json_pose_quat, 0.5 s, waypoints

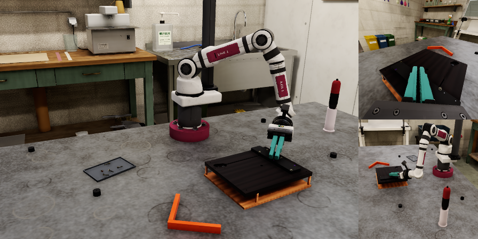R 428 103 76, 66 -69 -29, -73 -69 -1, 6. Camera 1182 -538 537, -87 36 -34, 38 92 0
{"arm": {"position": [0.428, 0.103, 0.076], "rotation": [0.231, 0.738, -0.321, 0.547], "gripper": 0.006}}

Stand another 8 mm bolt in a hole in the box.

{"arm": {"position": [0.428, 0.103, 0.073], "rotation": [0.233, 0.734, -0.324, 0.550], "gripper": 0.000}}
